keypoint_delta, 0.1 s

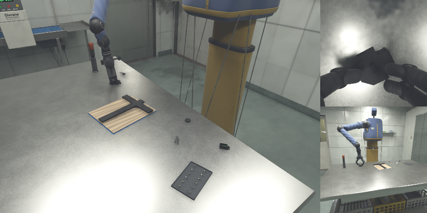R -321 643 1343, 12 99 -2, 28 -5 -96, 36, tips 0 -30 160, 15 28 160, -15 28 160. Base. Camera 669, 0 54 84, 100 0 0

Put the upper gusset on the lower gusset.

R500500500498500507502500494t500497499i500504500m500504500
